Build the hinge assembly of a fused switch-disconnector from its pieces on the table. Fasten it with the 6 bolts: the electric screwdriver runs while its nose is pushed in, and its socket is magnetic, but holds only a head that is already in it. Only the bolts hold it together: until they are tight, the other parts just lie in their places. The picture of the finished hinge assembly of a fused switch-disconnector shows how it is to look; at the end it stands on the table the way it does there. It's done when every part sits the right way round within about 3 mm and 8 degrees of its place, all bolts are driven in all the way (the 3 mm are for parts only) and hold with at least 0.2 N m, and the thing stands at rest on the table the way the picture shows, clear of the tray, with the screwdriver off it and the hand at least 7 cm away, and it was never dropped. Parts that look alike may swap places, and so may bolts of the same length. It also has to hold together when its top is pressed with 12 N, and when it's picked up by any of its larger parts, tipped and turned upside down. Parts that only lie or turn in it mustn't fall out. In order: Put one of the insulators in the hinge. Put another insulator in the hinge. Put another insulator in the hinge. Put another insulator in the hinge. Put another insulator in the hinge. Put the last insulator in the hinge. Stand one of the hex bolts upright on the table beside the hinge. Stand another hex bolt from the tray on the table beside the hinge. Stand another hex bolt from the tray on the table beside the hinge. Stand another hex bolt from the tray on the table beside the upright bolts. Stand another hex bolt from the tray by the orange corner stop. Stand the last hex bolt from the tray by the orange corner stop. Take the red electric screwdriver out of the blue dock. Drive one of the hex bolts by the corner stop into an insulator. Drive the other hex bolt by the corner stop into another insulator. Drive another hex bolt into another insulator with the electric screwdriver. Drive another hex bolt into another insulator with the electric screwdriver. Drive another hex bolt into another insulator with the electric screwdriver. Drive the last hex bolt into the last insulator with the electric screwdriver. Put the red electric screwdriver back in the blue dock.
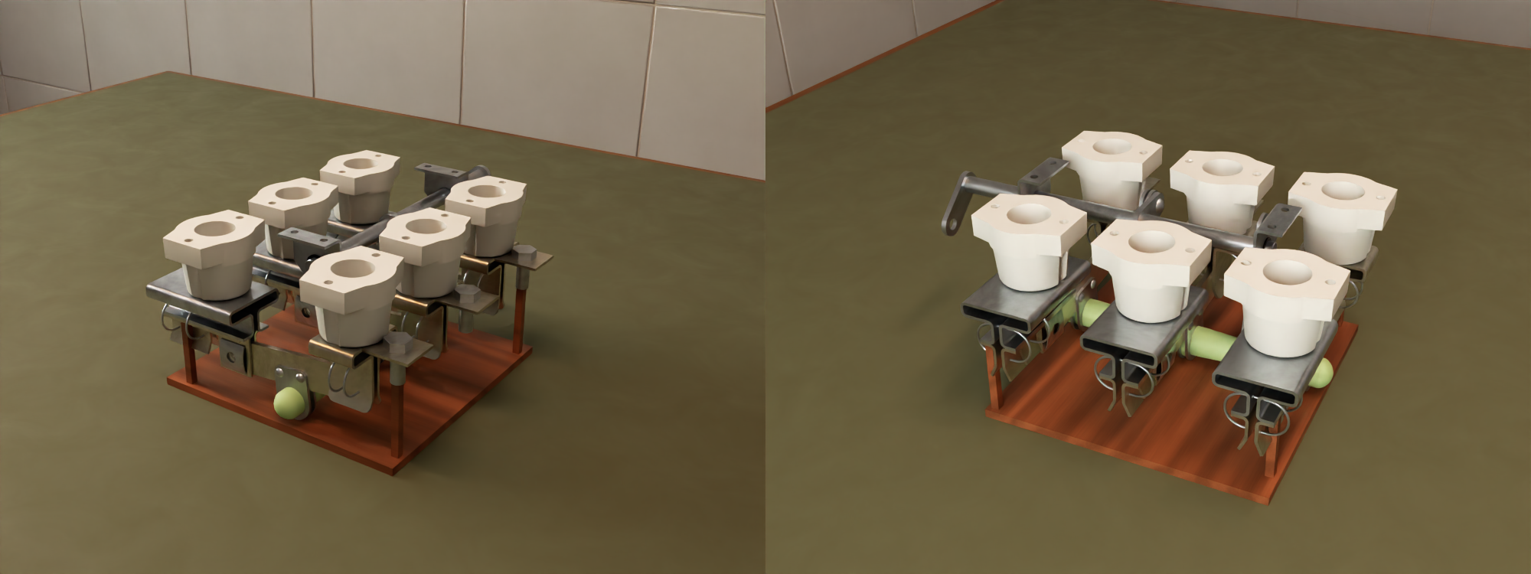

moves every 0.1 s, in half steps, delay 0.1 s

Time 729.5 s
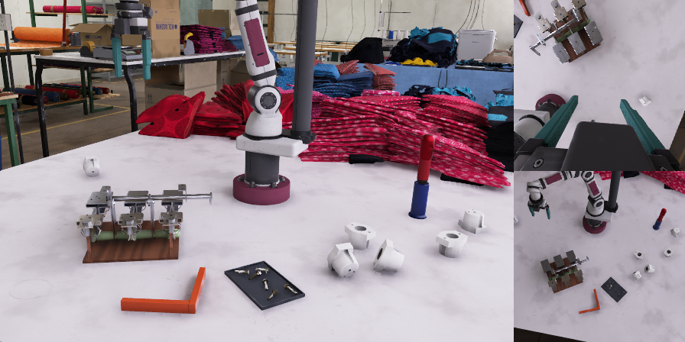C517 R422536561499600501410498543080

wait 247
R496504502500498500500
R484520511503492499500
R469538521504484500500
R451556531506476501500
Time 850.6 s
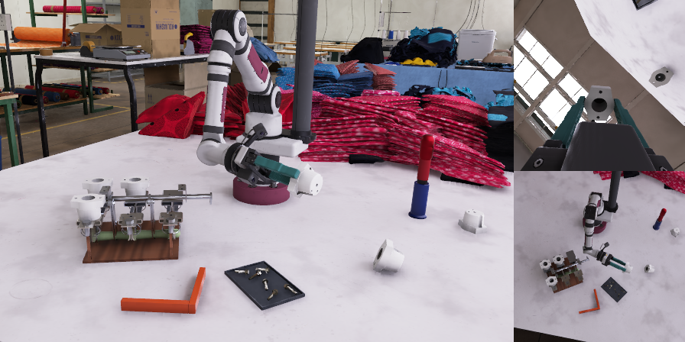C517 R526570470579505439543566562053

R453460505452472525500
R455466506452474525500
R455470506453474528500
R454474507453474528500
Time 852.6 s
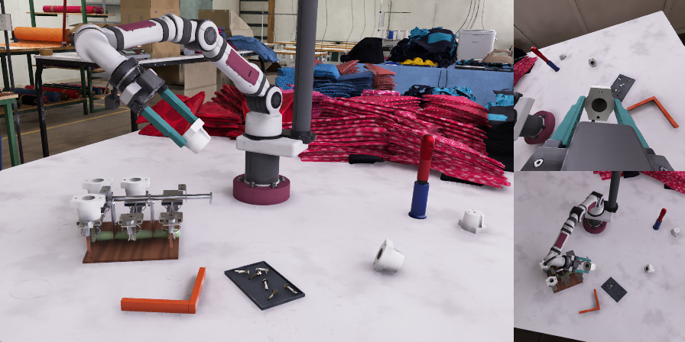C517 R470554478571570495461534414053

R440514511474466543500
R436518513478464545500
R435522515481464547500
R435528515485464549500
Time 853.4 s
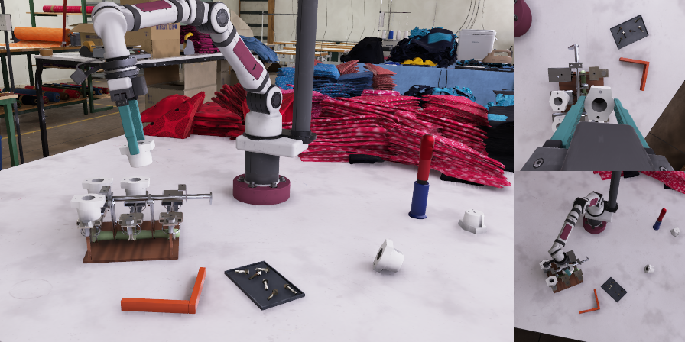C517 R440564484513599498504497400053

R477566507499488521500
R491572504499494509500
R497574501
R501562498
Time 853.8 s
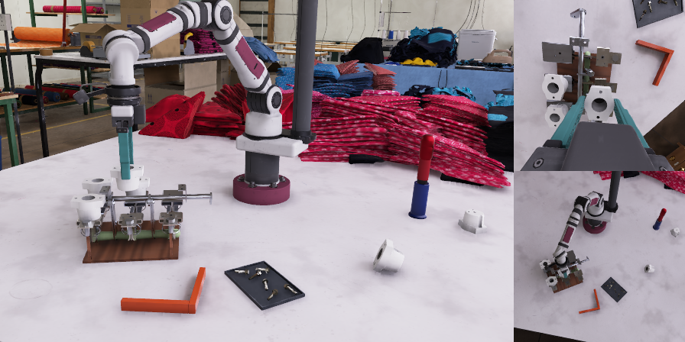C517 R435579486499600498514499401053

R504544498
R504522498
hold
hold
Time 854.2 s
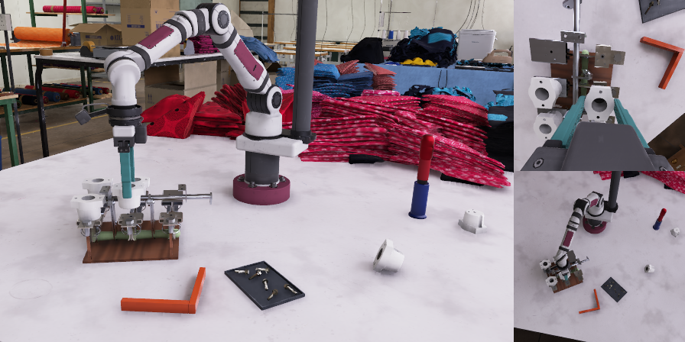C517 R435587486499600498513498401053

hold
hold
R500500500
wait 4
R500506500
R502518501
R502522501
R501518498
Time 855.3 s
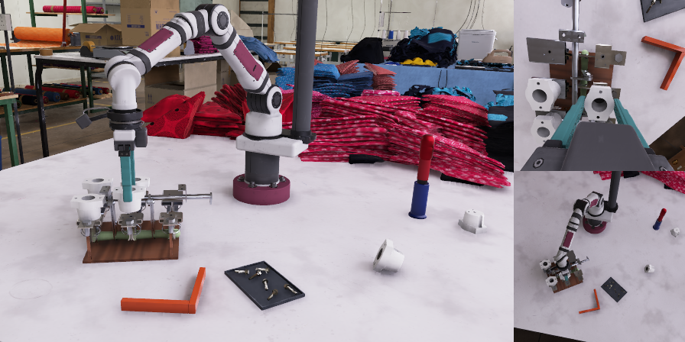C517 R436589486500600498513498401053

R501516498
R500514500
R499510502
hold
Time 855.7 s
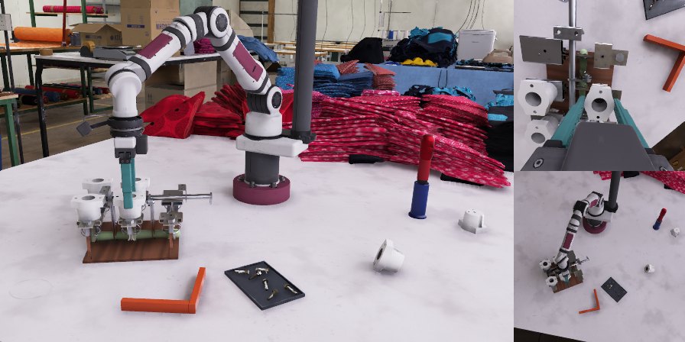C517 R436592485499600498513498401053

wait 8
R500498500
R500484500
R500472500
R500470500
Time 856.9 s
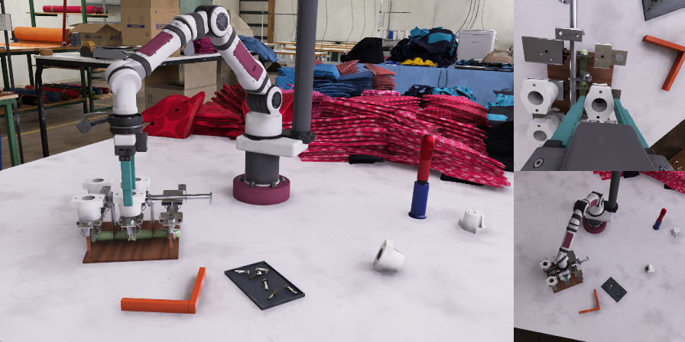C517 R436590486499600498513498401053

R500478500500512500500
R500490500500536500500
R500496500500562500500
R501498498500586500500
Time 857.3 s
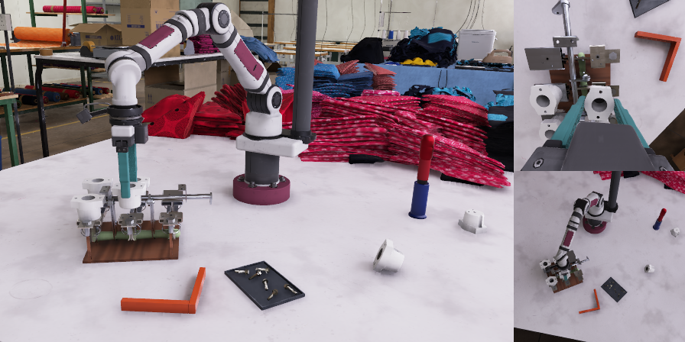C517 R436587486499600498495498400053

R501500498500600500500
R500500500501602498500
R500500500501602498500
R500500500500604500500
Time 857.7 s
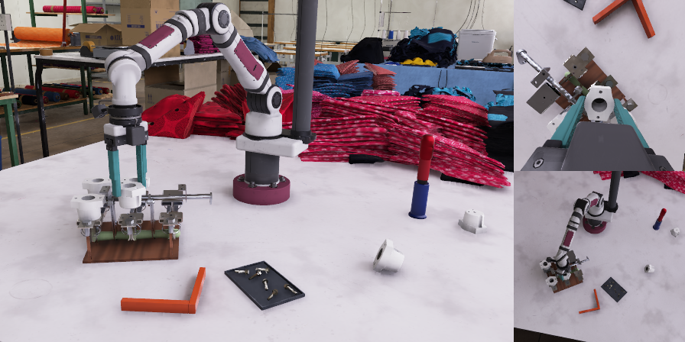C517 R436586486499600499429498430053

R500500500500604500500
R500498500500604500500
R500498500501604498500
R500500500501604498500
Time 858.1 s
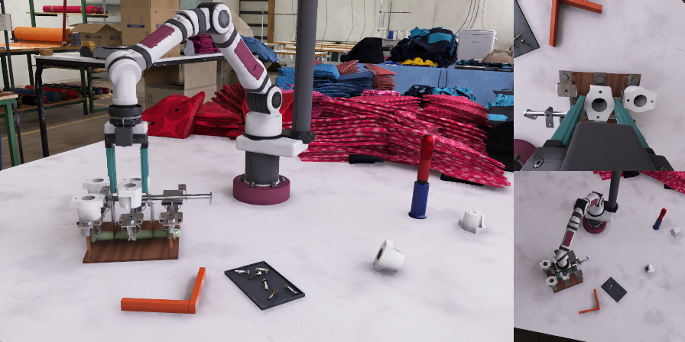C517 R437586486498600500400498500053

R500500500500604500500
R500498500500604500500
R500498500500604500500
R500500500500604500500
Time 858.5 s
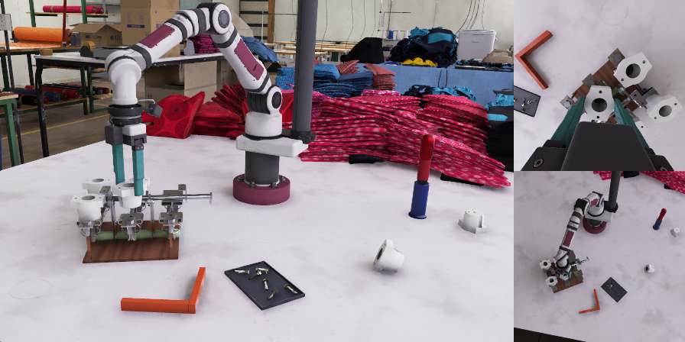C517 R437586486499600501430499571053

R500500500500590500500
R500498500500568500500
R500500500500542500500
R500500500498518499500
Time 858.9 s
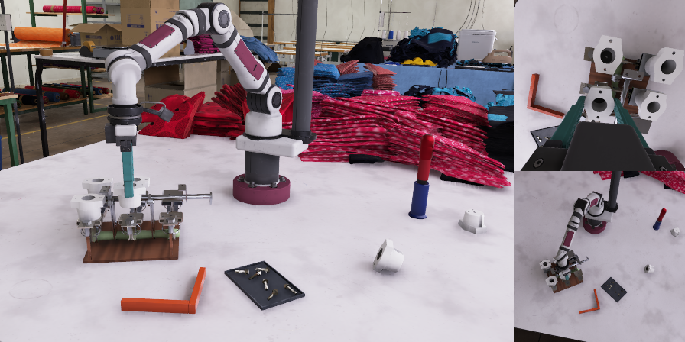C517 R438586486500600501482499598053

hold
R500498500500500500500
hold
R500500500
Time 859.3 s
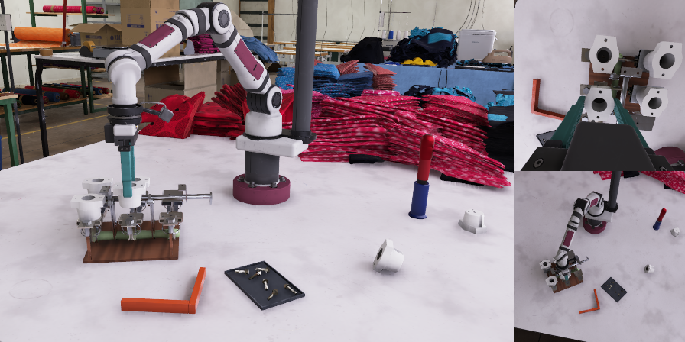C517 R438586486500600501486499599053

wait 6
R500502500
R500514500
R501526503
R501526503
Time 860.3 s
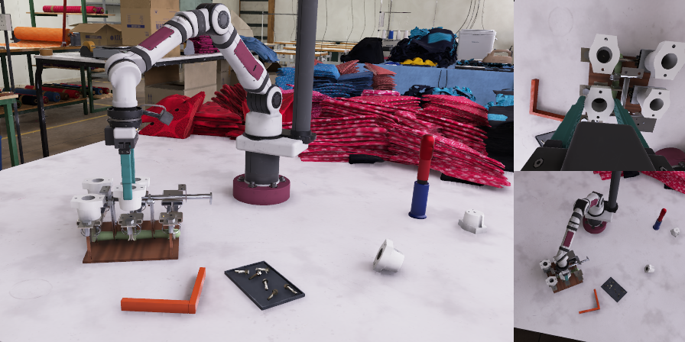C517 R438588486500600501486499599053

R500520500
R498514499
R500510500
R500506500
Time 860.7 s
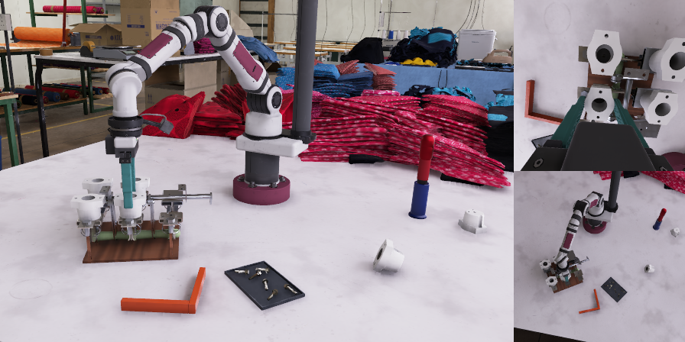C517 R437593486500600501486499599053

hold
hold
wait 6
R500502500500502500514
R500502500500502500510
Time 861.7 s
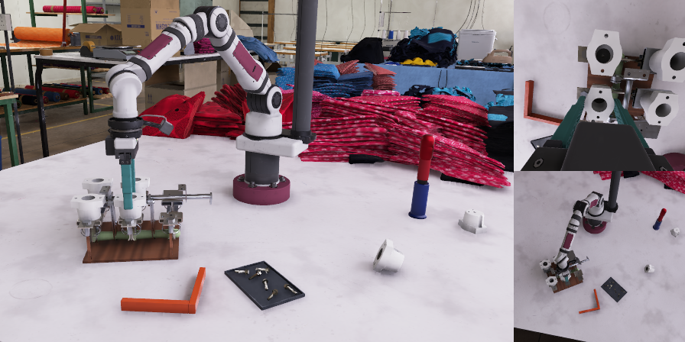C517 R437593486500600501486499599053

hold
hold
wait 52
R500496500
R500476500
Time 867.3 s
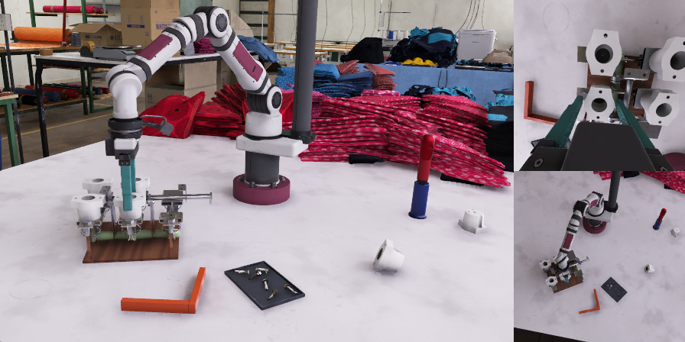C517 R437593486500600501487499599063

R501452498500500500504
R510436494500500496500
R528436489499502490500
R561462480499504483500
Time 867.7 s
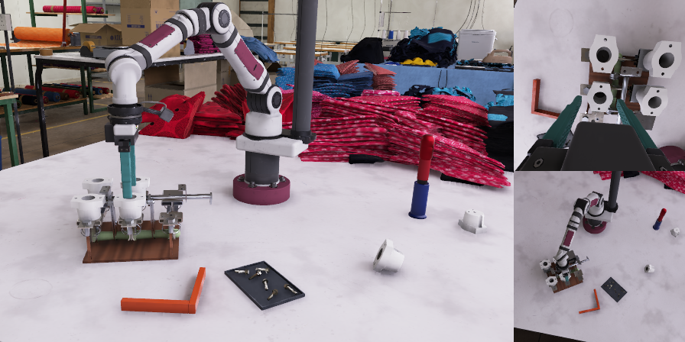C517 R438584485501600501487499599067

R591490472501506475500
R605506472501506470500
R610510475500506469504
R612516480498508468500
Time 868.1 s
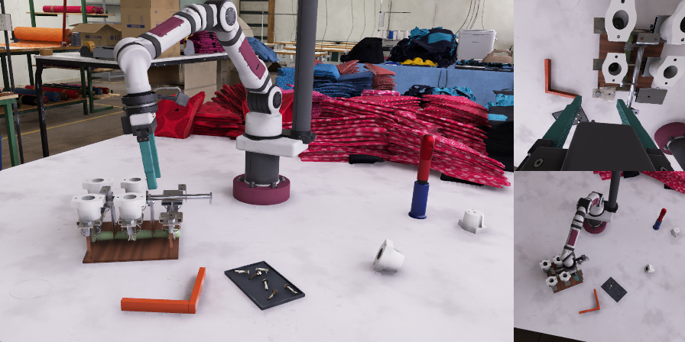C517 R455579480517599500491501600067

R611522482498508468507
R608522483498508468500
R607522484499508467500
R607522484499508467500
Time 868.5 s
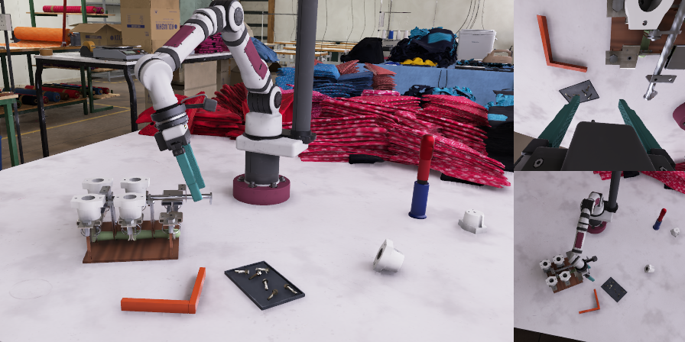C517 R479583476537593498497504600074

R609524485499508467505
R607524489498508468500
R605524492498508468500
R604526497498508468500
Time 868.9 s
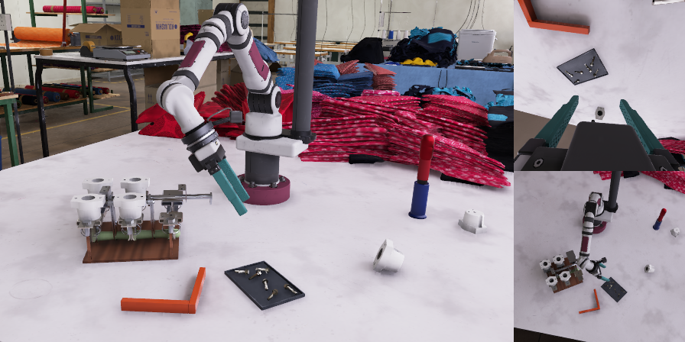C517 R502588473557582494503504600079

R605530500499508467500
R602534500499508467500
R599534501498508468500
R597536504498508471500
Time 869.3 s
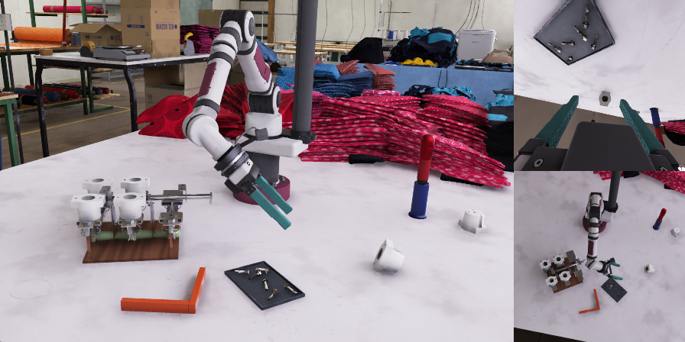C517 R524594472574567490510504599079

R598540507498508471500
R595542508498508471500
R592542510498508471500
R585542513499508474500
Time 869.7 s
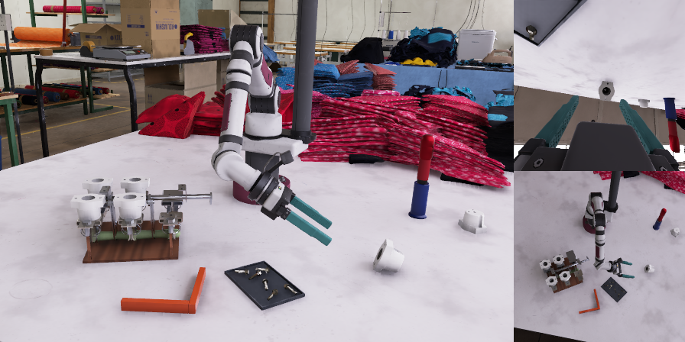C517 R546602473586550486515502599079

R574538512500508477500
R555530509500506484500
R535520507500504488500
R518512506
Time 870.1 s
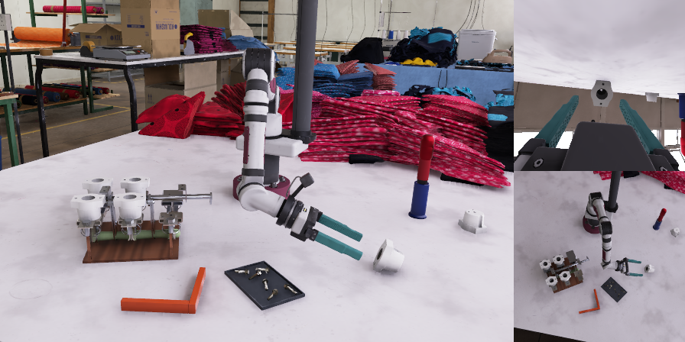C517 R561609475592535482520499598079

hold
hold
hold
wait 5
R508502498
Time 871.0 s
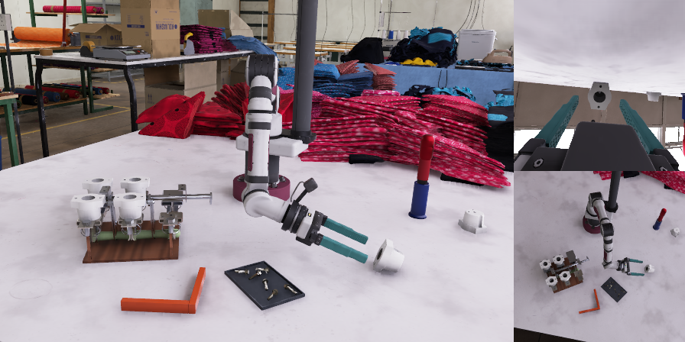C517 R563611476592533481521499598079

R519504495
R530508492
R537512492
R536512494
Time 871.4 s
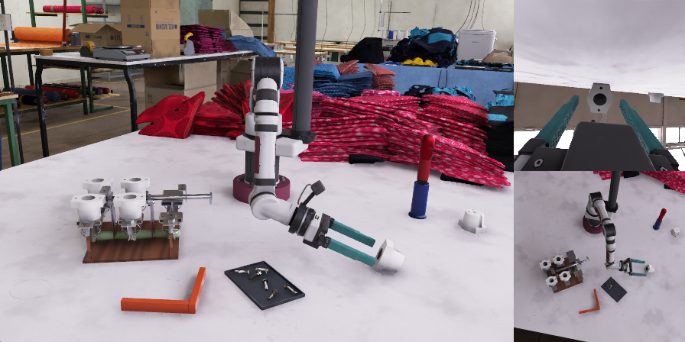C517 R570613475593533481520499598079

R526510495
R515506498
R507504500
hold
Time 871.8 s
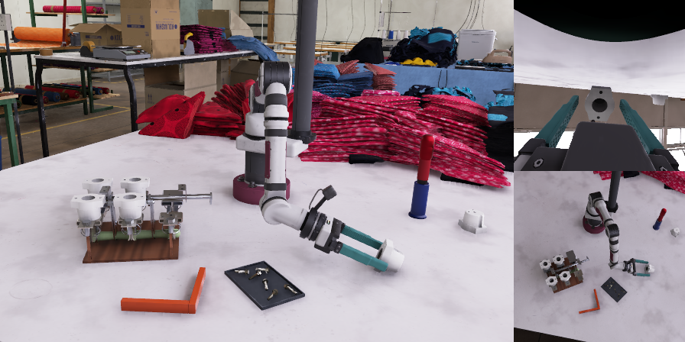C517 R573614474593533481521499598079

R500500500500500500461
hold
hold
hold
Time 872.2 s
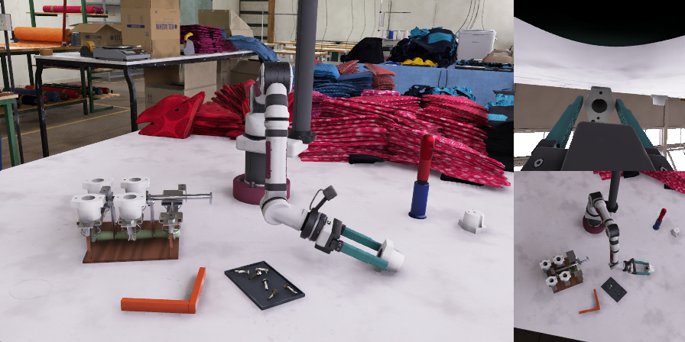C517 R574614474593533481521499598055

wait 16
R500498500
R497480498497498501500
R492458498495496501500
R474450496481488505500
